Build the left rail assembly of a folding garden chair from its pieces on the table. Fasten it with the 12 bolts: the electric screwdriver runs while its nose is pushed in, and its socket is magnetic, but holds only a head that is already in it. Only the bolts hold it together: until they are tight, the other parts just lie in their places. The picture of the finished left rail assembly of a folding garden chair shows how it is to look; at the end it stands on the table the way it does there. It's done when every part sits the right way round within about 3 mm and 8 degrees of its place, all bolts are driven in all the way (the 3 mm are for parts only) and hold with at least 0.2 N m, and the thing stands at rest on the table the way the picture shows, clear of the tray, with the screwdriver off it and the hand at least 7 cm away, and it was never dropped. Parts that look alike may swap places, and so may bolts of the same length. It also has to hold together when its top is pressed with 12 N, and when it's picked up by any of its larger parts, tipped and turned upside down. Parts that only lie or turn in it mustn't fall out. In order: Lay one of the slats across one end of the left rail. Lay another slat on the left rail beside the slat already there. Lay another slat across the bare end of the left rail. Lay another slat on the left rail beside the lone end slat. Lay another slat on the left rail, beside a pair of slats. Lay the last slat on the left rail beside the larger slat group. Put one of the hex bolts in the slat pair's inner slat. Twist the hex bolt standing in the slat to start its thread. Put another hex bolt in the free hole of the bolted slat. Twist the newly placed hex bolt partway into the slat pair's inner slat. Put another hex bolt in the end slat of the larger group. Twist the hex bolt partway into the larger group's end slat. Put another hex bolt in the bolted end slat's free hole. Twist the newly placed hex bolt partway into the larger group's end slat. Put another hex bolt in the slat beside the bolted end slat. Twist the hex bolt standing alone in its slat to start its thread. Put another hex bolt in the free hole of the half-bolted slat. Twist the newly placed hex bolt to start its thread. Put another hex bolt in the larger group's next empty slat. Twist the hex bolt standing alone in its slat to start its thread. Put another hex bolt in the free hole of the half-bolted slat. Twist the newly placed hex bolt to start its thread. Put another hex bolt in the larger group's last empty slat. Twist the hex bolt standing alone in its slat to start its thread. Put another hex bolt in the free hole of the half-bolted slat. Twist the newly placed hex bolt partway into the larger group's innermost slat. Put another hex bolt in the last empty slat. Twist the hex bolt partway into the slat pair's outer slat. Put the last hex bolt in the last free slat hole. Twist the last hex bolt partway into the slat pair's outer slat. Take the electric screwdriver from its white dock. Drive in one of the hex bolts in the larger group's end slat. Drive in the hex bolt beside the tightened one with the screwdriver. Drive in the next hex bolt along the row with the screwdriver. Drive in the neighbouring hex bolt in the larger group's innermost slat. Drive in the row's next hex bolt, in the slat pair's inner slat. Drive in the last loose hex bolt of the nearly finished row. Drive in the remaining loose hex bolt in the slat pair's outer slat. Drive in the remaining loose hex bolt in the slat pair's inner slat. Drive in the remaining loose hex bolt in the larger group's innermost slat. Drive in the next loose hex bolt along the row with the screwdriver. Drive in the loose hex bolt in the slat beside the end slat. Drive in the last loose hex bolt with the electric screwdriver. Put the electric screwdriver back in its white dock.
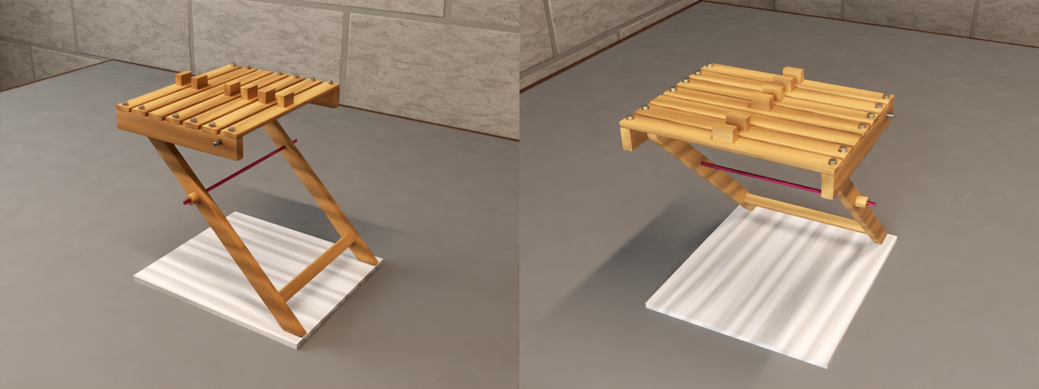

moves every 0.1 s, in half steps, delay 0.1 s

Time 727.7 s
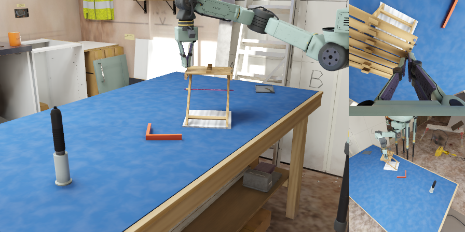C518 R512574647501600501404501473005e593535679

R500504500
R500506500
hold
R500504500
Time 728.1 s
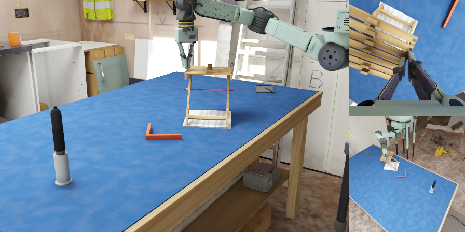C518 R512575647501600501404501473005e593535679

R500504498
R500506498
hold
R500504500
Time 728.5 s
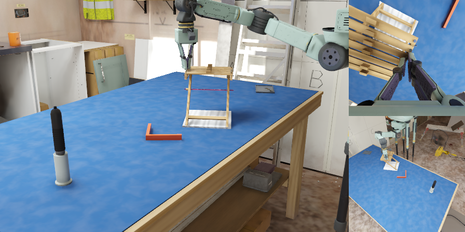C518 R512576647501600501404501473005e593536679

hold
hold
hold
hold
